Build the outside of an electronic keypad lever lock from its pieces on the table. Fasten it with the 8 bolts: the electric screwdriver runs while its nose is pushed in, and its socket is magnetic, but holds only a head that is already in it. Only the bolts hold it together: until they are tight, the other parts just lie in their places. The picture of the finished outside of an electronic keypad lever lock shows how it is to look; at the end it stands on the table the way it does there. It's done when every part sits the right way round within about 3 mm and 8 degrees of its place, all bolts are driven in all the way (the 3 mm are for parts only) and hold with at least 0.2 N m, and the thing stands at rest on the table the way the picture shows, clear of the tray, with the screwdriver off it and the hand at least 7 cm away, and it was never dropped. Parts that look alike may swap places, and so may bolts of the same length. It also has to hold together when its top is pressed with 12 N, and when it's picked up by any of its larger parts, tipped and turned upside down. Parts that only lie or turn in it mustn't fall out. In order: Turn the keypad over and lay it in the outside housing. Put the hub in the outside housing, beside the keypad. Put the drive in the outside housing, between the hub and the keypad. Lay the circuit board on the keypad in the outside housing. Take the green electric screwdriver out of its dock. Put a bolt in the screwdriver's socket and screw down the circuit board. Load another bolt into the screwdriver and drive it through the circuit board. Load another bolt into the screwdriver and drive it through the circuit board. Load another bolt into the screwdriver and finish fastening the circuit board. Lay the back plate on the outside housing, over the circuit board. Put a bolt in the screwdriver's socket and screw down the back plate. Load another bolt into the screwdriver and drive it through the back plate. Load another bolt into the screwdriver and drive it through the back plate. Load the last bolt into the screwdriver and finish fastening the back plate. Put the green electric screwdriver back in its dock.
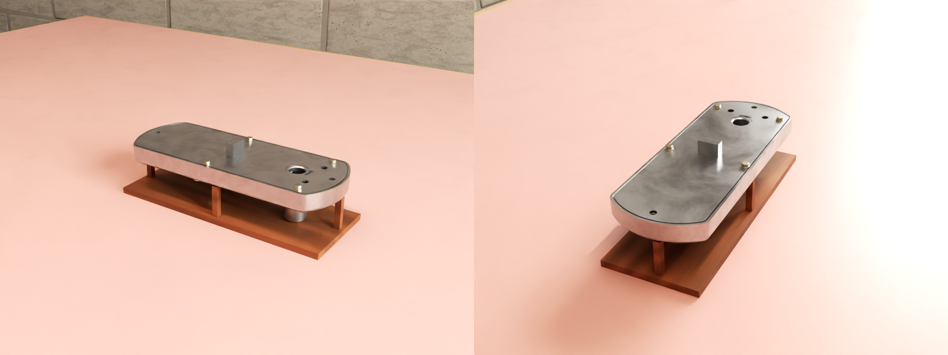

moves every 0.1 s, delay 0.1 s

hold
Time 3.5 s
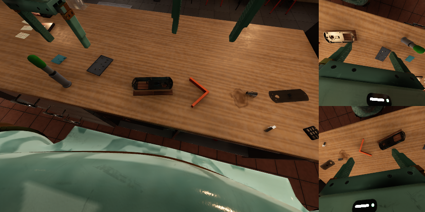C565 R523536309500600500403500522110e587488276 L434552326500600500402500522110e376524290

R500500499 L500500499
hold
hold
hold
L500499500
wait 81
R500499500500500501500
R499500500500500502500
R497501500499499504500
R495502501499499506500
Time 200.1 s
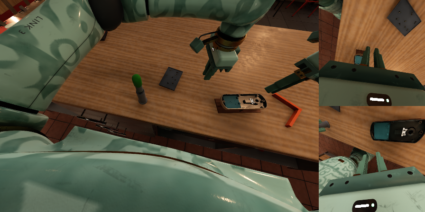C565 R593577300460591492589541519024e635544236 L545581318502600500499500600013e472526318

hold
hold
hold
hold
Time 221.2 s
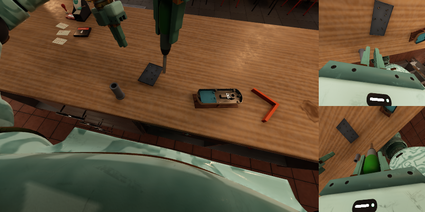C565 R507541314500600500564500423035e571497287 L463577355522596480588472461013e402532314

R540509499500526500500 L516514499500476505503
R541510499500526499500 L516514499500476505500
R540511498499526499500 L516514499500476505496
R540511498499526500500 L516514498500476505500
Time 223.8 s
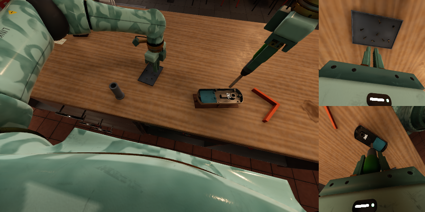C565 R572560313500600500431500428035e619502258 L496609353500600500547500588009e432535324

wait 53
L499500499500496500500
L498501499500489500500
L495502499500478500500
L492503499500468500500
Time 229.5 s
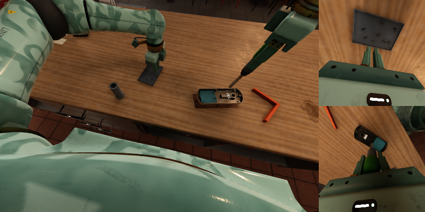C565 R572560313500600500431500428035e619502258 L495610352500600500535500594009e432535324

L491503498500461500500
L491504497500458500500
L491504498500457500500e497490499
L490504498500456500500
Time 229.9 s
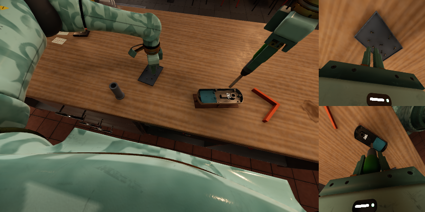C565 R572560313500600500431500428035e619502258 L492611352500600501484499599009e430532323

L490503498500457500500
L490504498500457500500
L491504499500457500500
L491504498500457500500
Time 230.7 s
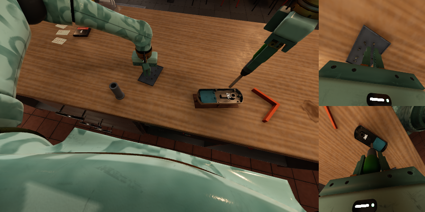C565 R572560313500600500431500428035e619502258 L484616351500600501400499508009e427525323

L497504499500487499500
L498503499
hold
hold
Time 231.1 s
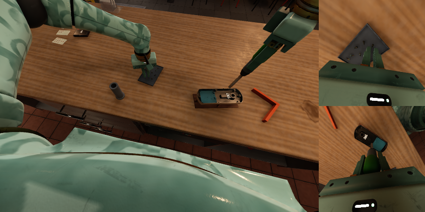C565 R572561313500600500431500428035e619502258 L482618351500600500401500484009e426527323

L500499500500500500500
hold
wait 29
L500501500
L500503500500501500500
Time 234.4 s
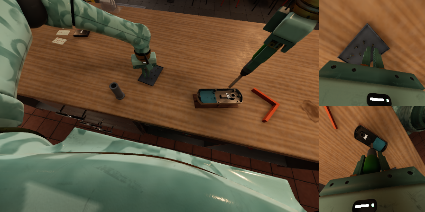C565 R572561313500600500431500428035e619502258 L482618351500600500401500484009e426527323

L500504500500502500500
L500505501
L499505501
L499504500
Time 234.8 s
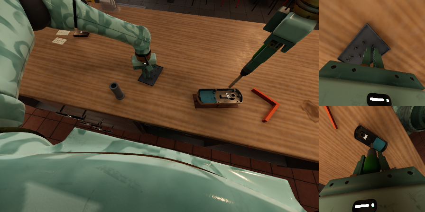C565 R572561313500600500431500428035e619502258 L482620351500600500401500486009e426529323

L500503499
L500502499
hold
L500501500500500500491
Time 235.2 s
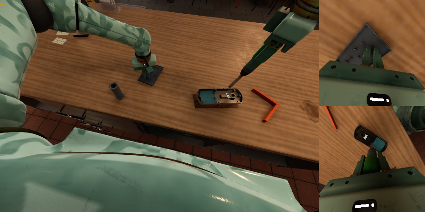C565 R572561313500600500431500428035e619502258 L482622351500600500401500486009e427530323

hold
hold
hold
hold
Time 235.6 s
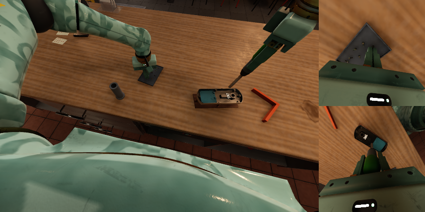C565 R572561313500600500431500428035e619502258 L482622352500600500401500486002e427530323

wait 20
L500498499
L500495499
L500489499
L501482499
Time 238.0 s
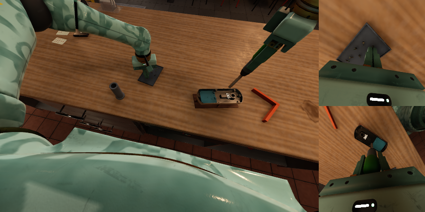C565 R572561313500600500431500428035e619502258 L482620351500600500401500486002e426529323

L506480493497499497500
L513482485494497494500
R498499498500497500500 L521485475490494490500
R495499496500492500500 L529490467486492485500
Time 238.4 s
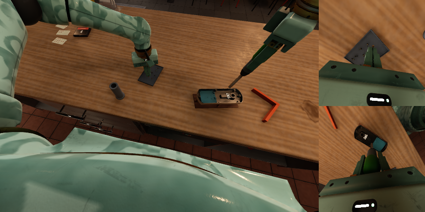C565 R572561313500600500431500428035e619502258 L487612347507600494402506482002e425525322

R491499492500483500500 L534495461484490482500
R485499488500473500500 L536496459483489481500
R481499485500466500500 L537496458482489480500
R479499484500463500500 L537495459482490480500
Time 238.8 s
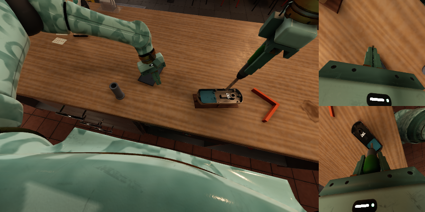C565 R567561309500600500458501409035e619503259 L502610330535590474410524464002e420531322

R478500483500461500500 L536494459483489480500
R479500482499460500500 L536494459483489480500
R479500481499460501500e496504508 L536493459482489480500
R479500482500460501500 L536493460482489480500e497540492
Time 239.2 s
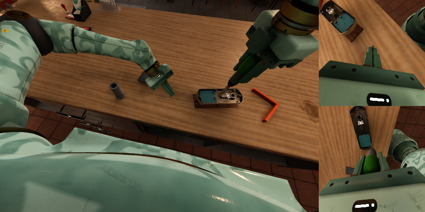C565 R558561302500600500517500401035e618507262 L518608312563567461426536443002e417543320

R478500482500460500500 L535493461483489480500
R478500483500460500500 L534494462483489480500
R478499484500463500500 L530492467485490482500
R480501483500468500500 L525493472487492485500
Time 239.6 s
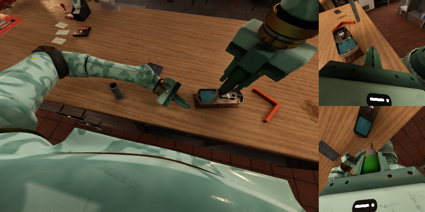C565 R548561294500600500571500430035e615509266 L533604295584535460448537423002e417561315

R482503485499476501500 L517494481491494490500
R485505488499485501500 L509496489495496494500
R489505492500493500500 L504497494
R494505494 L501498498
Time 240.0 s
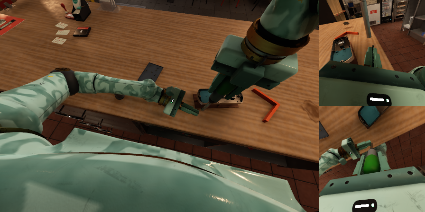C565 R540563288500600500590500456035e611511272 L539602289591519463459534416002e419576308

R497503497
R499502499
hold
hold
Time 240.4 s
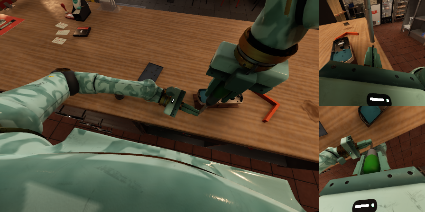C565 R539565288500600500590500456035e610512274 L540602289591519463459534416002e419576308

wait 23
R500501499
R500505500
R499505500
R499503500
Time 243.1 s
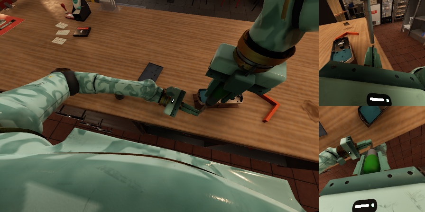C565 R539566288500600500590500456035e610513274 L540602289591519463459534416002e419576308

R500502499 L500499499
R500502499
R500501499
R499500498
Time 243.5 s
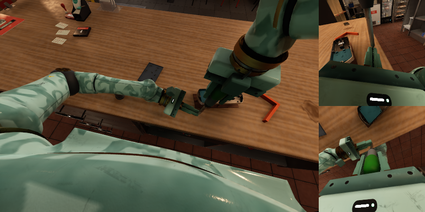C565 R539568288500600500590500456035e610514274 L540602288591519463459534416002e419576308

hold
R499499497
L499499499495500502500
L499499499489500505500
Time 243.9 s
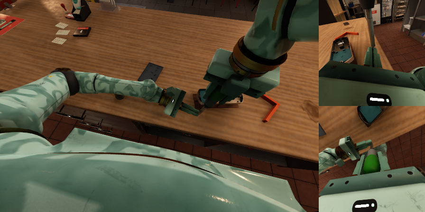C565 R539568287500600500590500456035e610514274 L540602288591519463459534416002e419576308

L499500498487500506500
L499499498486500506500e502499501
R500499500499508500500 L499499498486500507500
R500499500499520500500 L499499498488500506500e501501499
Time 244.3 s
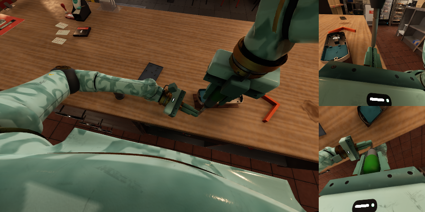C565 R539568287500600501590501456035e610514274 L539602288589520459456514411002e420575309

R500499500500530500500 L499500499492500504500
R500499500500536500500
R500498499500540500500
R500498499500540500500
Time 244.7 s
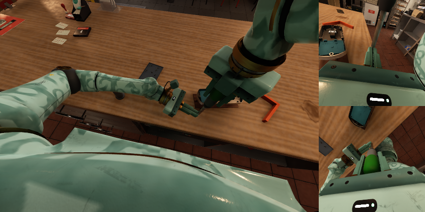C565 R539569287500600500564500423035e610510273 L539602287588520457456500410001e420575309

R500499499500533500500
R500499499500523500500
R500499499500503500500
R500499499499479500500
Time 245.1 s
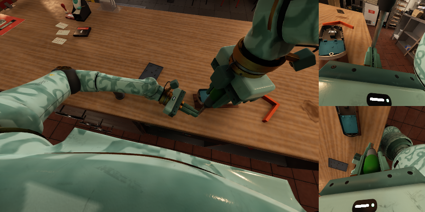C565 R539569287500600501519501402035e609504271 L539602287588520457456500410001e420575309

R500499500499465500500
R500500500500460500500
R499500499500463500500
R499500499500467500500
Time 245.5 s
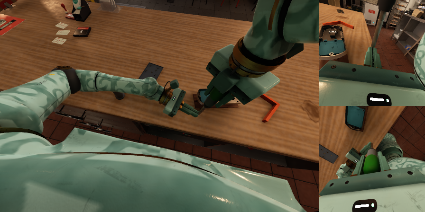C565 R539569287500600500560500420035e610509273 L539602287588520457456500410001e420575309

R500500499499478500500
L500499499
R500499499500498500500
R499499499500500500500
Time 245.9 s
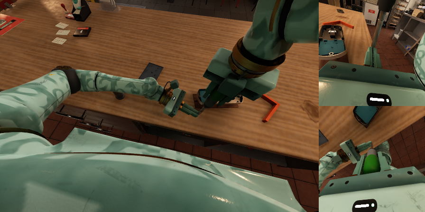C565 R539569287500600500583500444035e610513274 L539602287588520457456500410001e420575309

hold
R500499500 L500500500500499500514
L500500500500500500509
hold
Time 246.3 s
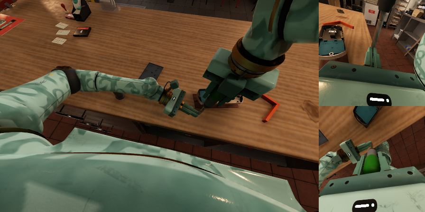C565 R539569287500600500583500444035e610513274 L539602287588520457456500410001e420575309

L500499499500500500500
R500498499
R500496499
R499493499
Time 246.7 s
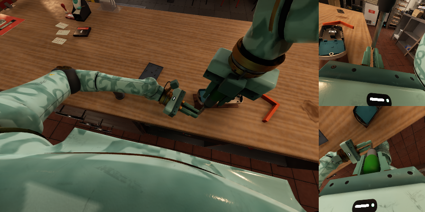C565 R539569287500600500583500444035e610513274 L539602287588520457456500410009e420575309

R499490500
R500490500
R500492499
R500494499
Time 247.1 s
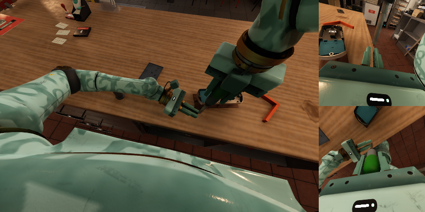C565 R539566288500600500583500444035e610510273 L539602287588520457456500410009e420575309

hold
hold
hold
hold
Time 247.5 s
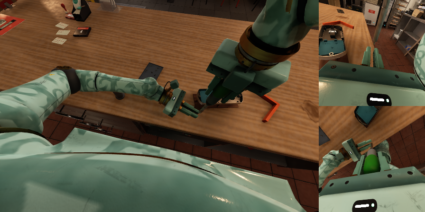C565 R539564287500600500583500444035e610510273 L539602287588520457456500410009e420575309

hold
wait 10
R500498500 L499500500
R503497503500501500500 L497499501
R507496507500503500500 L493499504
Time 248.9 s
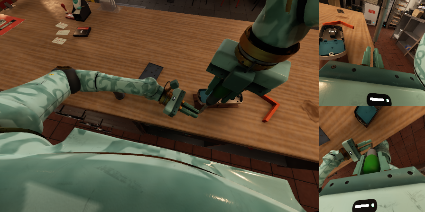C565 R539564288500600500583500444035e610510273 L539602287588520457456500410009e420575309

R511497513500511500500 L486499510502501502500
R514498517500521500500 L480501516505503505500
R515500518501531500500 L477503524509506508500
R516502519501539500500 L474505533513509512500
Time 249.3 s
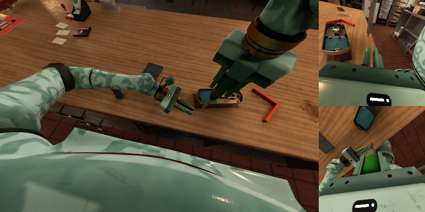C565 R543563292499600500575500434035e612509270 L534602291587523456455501411009e416571310

R517503519500542500500 L473507539516511515500
R517504519500543499500 L474508541518511516500
R516504519500544499500 L473508543519512517500
R515503519501544500500 L472508545520512517500
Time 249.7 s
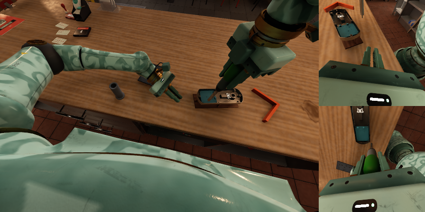C565 R550565301499600500525500403035e614507267 L523605306574548453442509419009e415556317

R516504519501544500500 L472507545520512517500
R516504519500544500500 L472507545519512518500
R516504519500544500500 L472506546519512518500
R516504519501542500500 L472506546520512518500
